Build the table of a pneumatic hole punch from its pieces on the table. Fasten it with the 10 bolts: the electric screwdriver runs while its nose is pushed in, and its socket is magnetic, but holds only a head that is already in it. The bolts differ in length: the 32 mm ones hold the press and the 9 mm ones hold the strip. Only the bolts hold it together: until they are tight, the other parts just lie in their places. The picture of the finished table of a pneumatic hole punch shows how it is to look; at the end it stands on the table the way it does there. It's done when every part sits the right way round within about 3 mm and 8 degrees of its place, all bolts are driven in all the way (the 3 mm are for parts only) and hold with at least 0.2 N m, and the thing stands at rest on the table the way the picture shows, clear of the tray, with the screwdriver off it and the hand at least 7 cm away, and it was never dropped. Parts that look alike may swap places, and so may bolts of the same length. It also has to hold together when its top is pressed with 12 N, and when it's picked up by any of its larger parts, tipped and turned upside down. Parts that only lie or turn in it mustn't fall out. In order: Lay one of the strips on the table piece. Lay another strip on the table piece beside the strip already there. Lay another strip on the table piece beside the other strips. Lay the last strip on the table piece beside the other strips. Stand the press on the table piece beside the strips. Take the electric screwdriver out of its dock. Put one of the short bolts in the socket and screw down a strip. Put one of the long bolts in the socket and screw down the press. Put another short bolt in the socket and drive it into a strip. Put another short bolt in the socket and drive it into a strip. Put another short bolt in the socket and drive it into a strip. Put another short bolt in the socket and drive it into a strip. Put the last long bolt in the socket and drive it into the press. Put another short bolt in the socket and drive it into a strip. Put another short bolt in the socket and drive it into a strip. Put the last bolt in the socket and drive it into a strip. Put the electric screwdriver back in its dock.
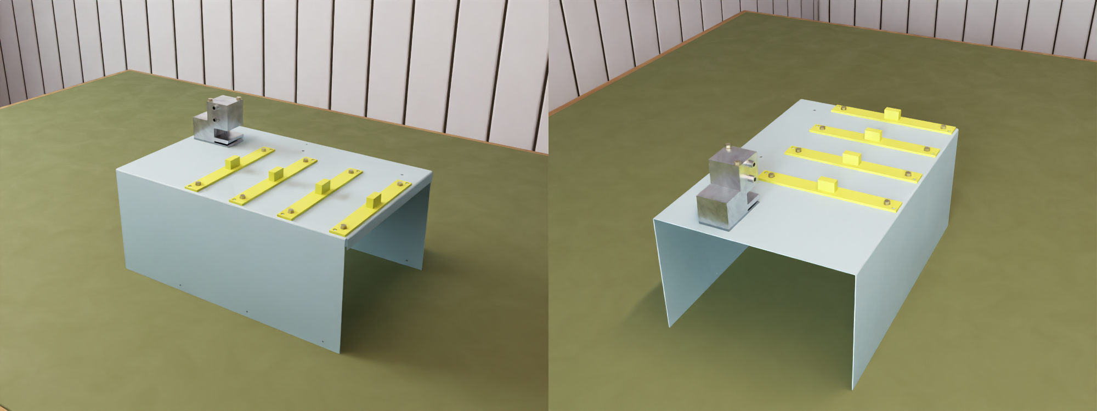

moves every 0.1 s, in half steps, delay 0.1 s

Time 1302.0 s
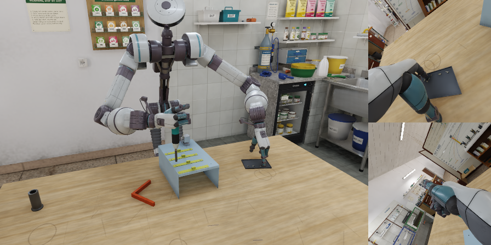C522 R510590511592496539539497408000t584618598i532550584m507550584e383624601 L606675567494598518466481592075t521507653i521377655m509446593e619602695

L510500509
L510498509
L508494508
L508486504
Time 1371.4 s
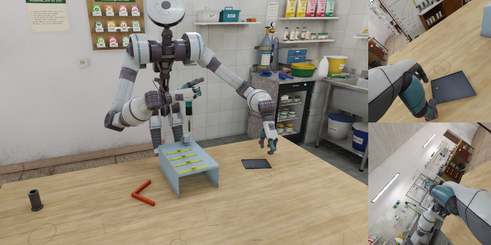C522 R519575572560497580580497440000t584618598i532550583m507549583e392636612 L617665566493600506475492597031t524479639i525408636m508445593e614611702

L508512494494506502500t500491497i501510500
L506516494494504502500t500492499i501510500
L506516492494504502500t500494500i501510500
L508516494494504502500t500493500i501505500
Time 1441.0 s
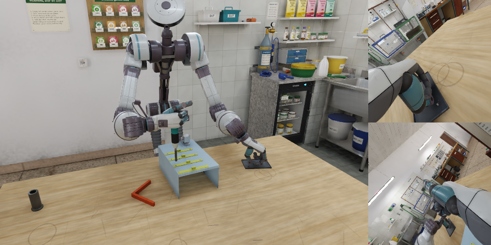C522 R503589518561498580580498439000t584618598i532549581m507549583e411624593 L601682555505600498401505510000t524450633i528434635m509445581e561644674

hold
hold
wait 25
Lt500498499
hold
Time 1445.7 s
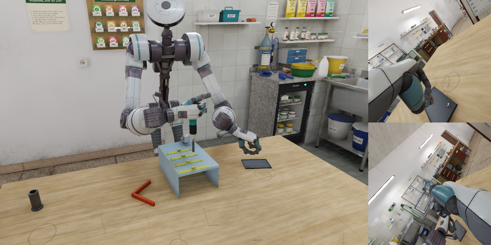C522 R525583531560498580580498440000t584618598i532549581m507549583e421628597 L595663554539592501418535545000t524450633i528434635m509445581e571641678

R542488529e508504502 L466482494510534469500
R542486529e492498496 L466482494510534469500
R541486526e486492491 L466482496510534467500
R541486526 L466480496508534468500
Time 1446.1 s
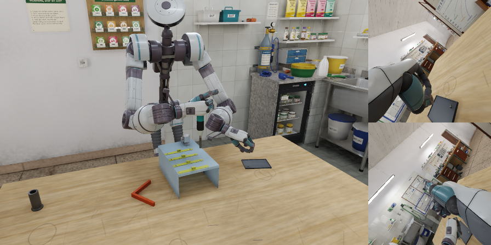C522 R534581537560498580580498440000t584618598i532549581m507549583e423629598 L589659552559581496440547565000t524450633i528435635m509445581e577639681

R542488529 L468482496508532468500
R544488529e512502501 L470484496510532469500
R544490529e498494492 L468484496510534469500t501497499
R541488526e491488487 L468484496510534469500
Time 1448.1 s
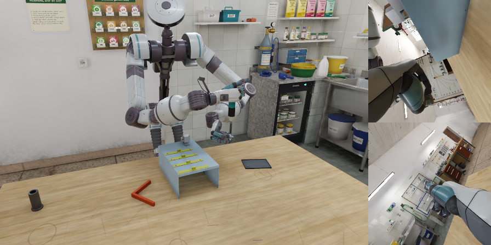C522 R573574562561498579579498439000t584618598i532549581m507549583e432624593 L561639545570512430568515571000t524450633i528435635m509445581e611612690

R498504500
R498500500
hold
hold
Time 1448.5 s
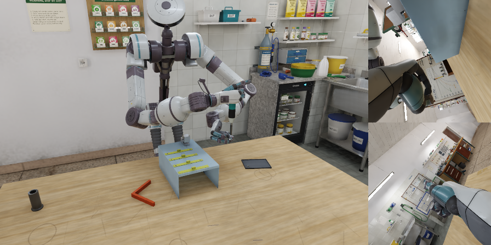C522 R574576562561498579579498439000t584618598i532549581m507549583e432624593 L561639545570512429569515571000t524450633i528435635m509445581e611611690

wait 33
R500500502e494496496
R500502502
R498508500
R496516498
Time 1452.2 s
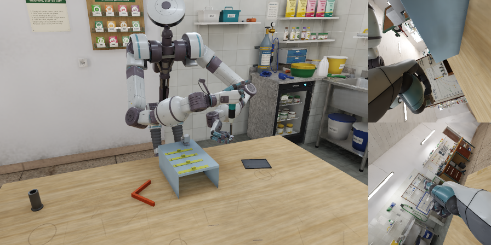C522 R574576562561498579579498439000t584618598i532549581m507549583e432624593 L561639545570512429569515571000t524450633i528435635m509445581e611611690

R496522498
R496522500
R498520500
R500518500 L500496500
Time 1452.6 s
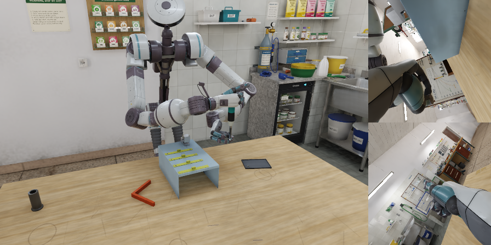C522 R573581562561498579579498439000t584618598i532549581m507549583e431626595 L561639545570512429569515571000t524450633i528435635m509445581e611611690

R502514500
R502512502
R502514504 L498498500
R500516504
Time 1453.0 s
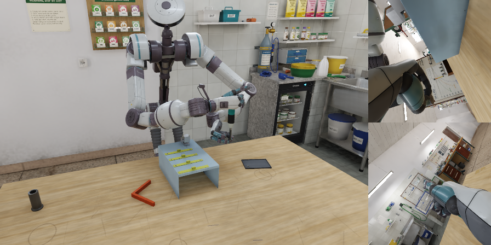C522 R573583562561499579579498439000t584618598i532549581m507549583e431626596 L561639545570512429569514571000t524450633i528435635m509445581e611611690

R500514502
hold
R500508500 L500496500
hold
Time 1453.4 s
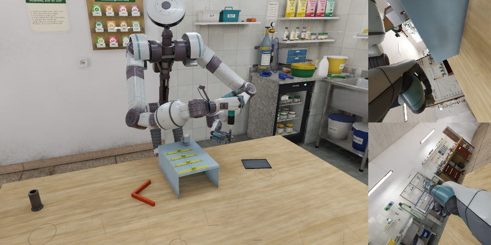C522 R573585562561500579579498439000t584618598i532549581m507549583e431627596 L561639545570512429569514571000t526450633i528435635m509445581e611611690

hold
R500502500
R498498498 Li500502499
R498494498
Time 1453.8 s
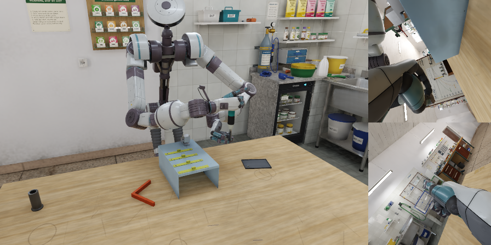C522 R573585562561500579579498439000t584618598i532549581m507549583e431627596 L561639545570512429569514571000t526450633i528436635m509445581e611611690

R498492498
R498492500
R498494500
L500500502
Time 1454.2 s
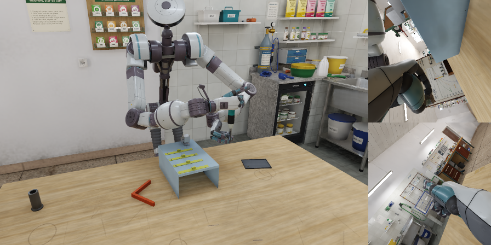C522 R573584562561499579579498439000t584618598i532549581m507549583e431627596 L561639545570512429569515571000t526450633i528436635m509445581e611611690

R500496500
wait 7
Li500501500
L500502500t499498499m500500501
L500508502m500500502e500498498
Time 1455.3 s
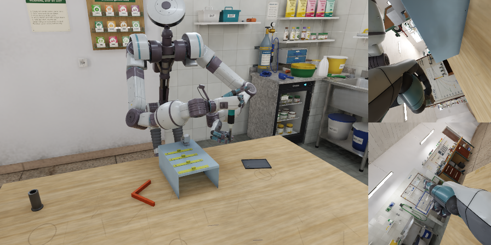C522 R573583562561498579579498439000t584618598i532549581m507549583e431627596 L561639545570512429569515571000t525450633i528436635m509445581e611611690

L498512502m500500503
L500514502m500500503
L500514502t500499499i500501500m500500503
L500510500m500500503
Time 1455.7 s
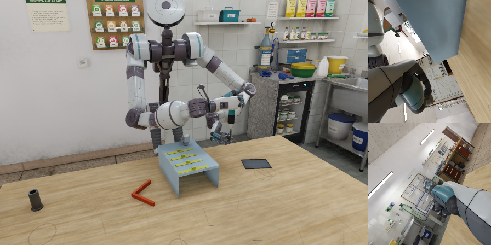C522 R573583562561498579579498439000t584618598i532549581m507549583e431627596 L561641545570512429569514571000t524450633i528436635m509445585e611611690

hold
Lm500500502
L500500500
hold
Lm500500501
hold
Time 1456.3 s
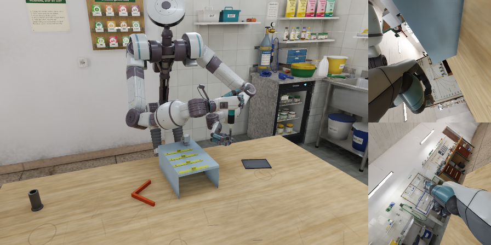C522 R573583562561498579579498439000t584618598i532549581m507549583e431627596 L561642545570512429569515571000t524450633i528436635m509445588e611612690

hold
hold
hold
hold
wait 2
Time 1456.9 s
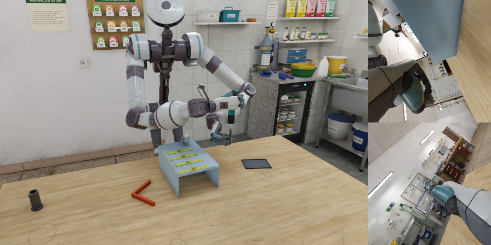C522 R573583562561498579579498439000t584618598i532549581m507549583e431627596 L561642545570512429569515571000t524450633i528436635m509446589e611612690

hold
hold
hold
hold
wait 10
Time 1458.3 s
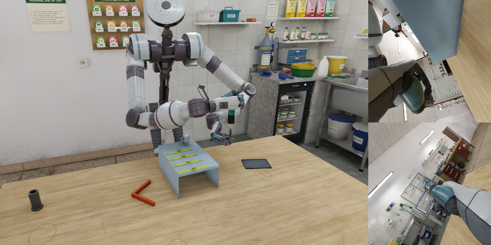C522 R573583562561498579579498439000t584618598i532549581m507549583e431627596 L561642545570512429569515571000t524450633i528436635m509446589e611612690

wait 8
Lt501499499i500499500m500500501
R498498500 Lt500502500i499496500m500500502
R498496500 Lt500505500i499493500m500500503
Lt500505500i499493500
Lt500504500m500500502
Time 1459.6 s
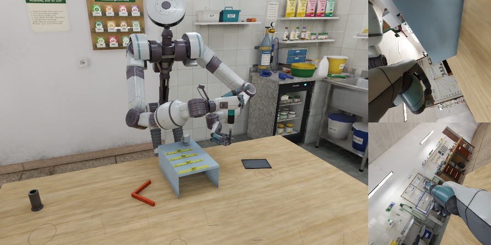C522 R573583562561498579579498439000t584618598i532549581m507549583e431627596 L561642545570512429569515571000t524452633i527432635m509446591e611612690

hold
R500496500
R500490500
R498484496
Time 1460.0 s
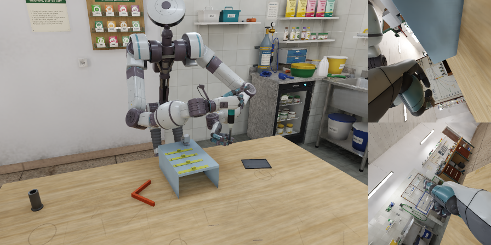C522 R573583562561498579579498439000t584618598i532549581m507549583e431627596 L561642545570512429569515571000t524456633i527427635m509446593e611612690

R494478494
R489480485
R483484479
R478490471 L502502500502500502500
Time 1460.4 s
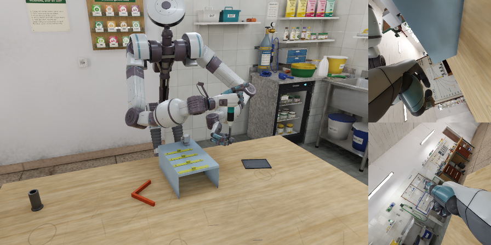C522 R571579560561499579579498439000t584618598i532549581m507549583e431625594 L561642545570512429569515571000t524456633i527427635m509446593e611612690

R474496466e487488485 L504504500504498506500t500499500
R472500462 L510506503507496514500i500501500
R472504460 L518512503513494523500
R470506460 L528516504520490531500
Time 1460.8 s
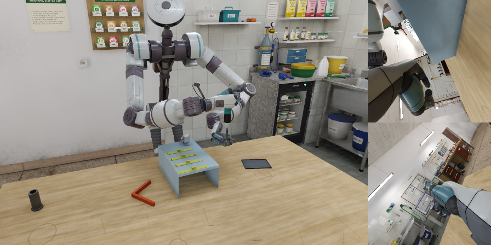C522 R566579553561498579579498439000t584618598i532549581m507549583e429623592 L562644545570519431567517572000t524455633i527428635m509446593e611612690

R470508460i500502493 L536522502526488540500
R470508460498500502500 L540524502529486546500e522466493
R470508460 L542526502529484548500
R470508460 L544524503529484548500
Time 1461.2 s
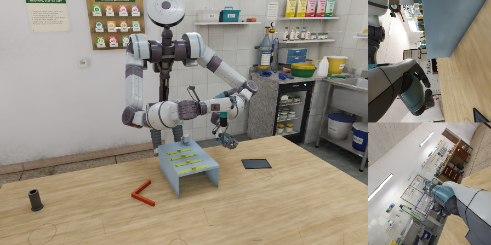C522 R560581545561499579579498439000t584618598i532549581m507549583e427622591 L570650546566549443555520581000t524455633i527428635m509446593e614608691

R470508460498498502500 L546530505531486550500
R470506462 L546526503531486550500
R472504462e487482483 L546526503531484550500e527450488
R470506460498500504500 L546528503533484550500
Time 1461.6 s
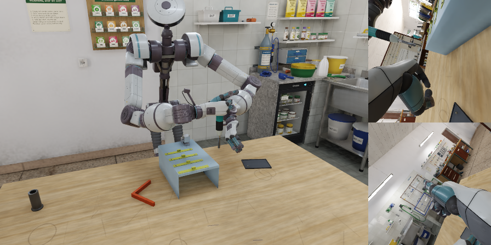C522 R554582537560499580580498440000t584618598i532549581m507549583e426620589 L578657548549579462540518590000t524455633i527428635m509446593e619600690

R468506458 L548528501531486550500
R466506460 L548530501531488550500
R468508462 L550534501529490548500
R470506462496500502500 L548532501524500541500
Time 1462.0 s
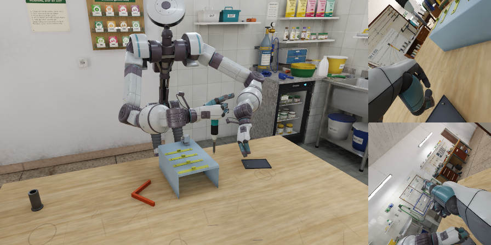C522 R548584528560499580580499440000t584618598i532549581m507549583e424617586 L586664549522596485526509596000t524455633i527428635m509446593e623591687

R472508462 L544536505518510535500
R472510462 L536538506510518527500
R474510466 L530540506505522520500
R480510471 L520540505499522514500
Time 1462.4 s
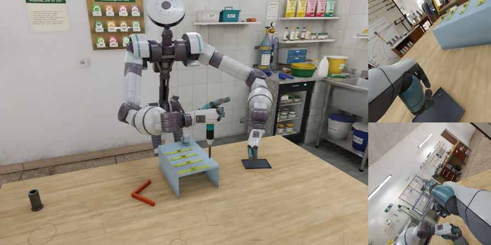C522 R542586521560500580580498440000t584618598i532549581m507549583e423614583 L594671550500600495532504595000t524455633i527428635m509446593e625586684

R485512477 L514538503498518508500
R491512485 L506532502498512504500
R492510492 L502524502
R496506498 L500512502500502500500
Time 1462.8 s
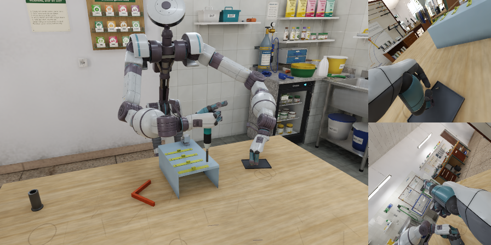C522 R539589516560500580580498440000t584618598i532549581m507549583e424612582 L596678550494600495542507591000t524455633i527428635m509446593e623590682

R498502502
hold
L500502500
L500502500
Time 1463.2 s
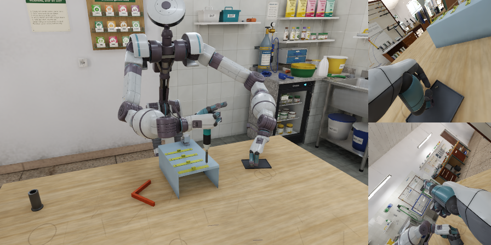C522 R539590516560500580580498440000t584618598i532548581m507549583e424612582 L596679551494600495542507590000t524455633i527428635m509446593e622591682

hold
hold
hold
hold
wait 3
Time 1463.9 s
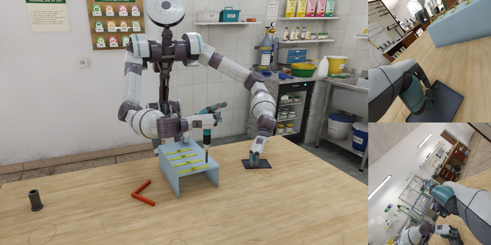C522 R539590516560500580580498440000t584618598i532548581m507549583e424612582 L596680551494600495542507590000t524455633i527428635m509446593e622591682

hold
hold
hold
hold
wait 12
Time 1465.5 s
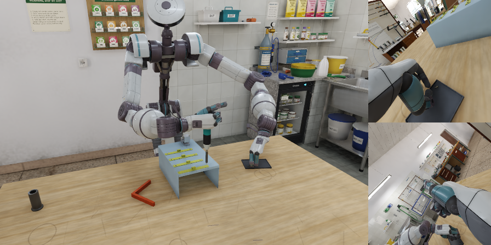C522 R539590516560500580580498440000t584618598i532548581m507549583e424612582 L596680551494600495542507590000t524455633i527428635m509446593e622591682

hold
hold
hold
hold
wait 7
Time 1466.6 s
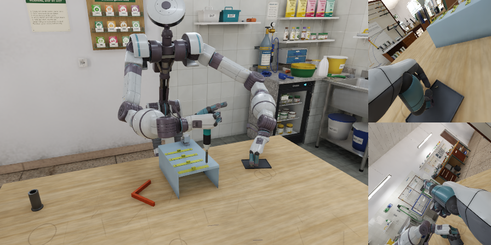C522 R539590516560500580580498440000t584618598i532548581m507549583e424612582 L596680551494600495542507590000t524455633i527428635m509446593e622591682

R498500502
R496502502
R494506502
R494508502
R496510502
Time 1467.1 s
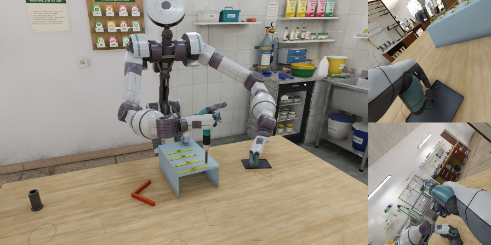C522 R538591516560500580580498440000t584618598i532548581m507549583e423613582 L596680551494600495542507590000t524455633i527428635m509446593e622591682

R500508502
R500504500
R500502500
R500502500
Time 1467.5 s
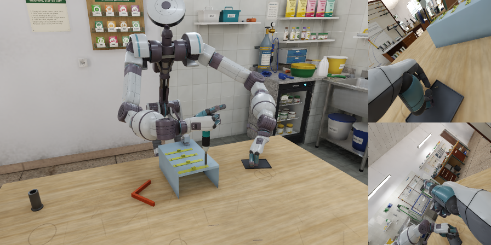C522 R538592517560500580580498440000t584618598i532548581m507549583e423614583 L596680551494600495542507590000t524455633i527428635m509446593e622591682

R500504500
hold
hold
R500502500 L500500500
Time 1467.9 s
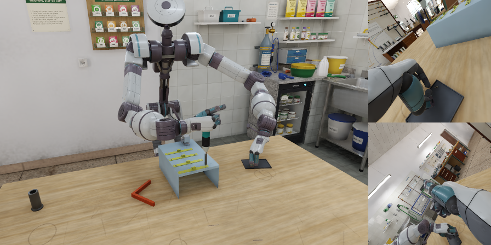C522 R538593516560501580580498440000t584618598i532548581m507549583e423613583 L596680551494600495542507590000t524455633i527428635m509446593e622591682

hold
R500502500
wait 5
R500500500
R500496500
R500494500
R500492500
R500490500
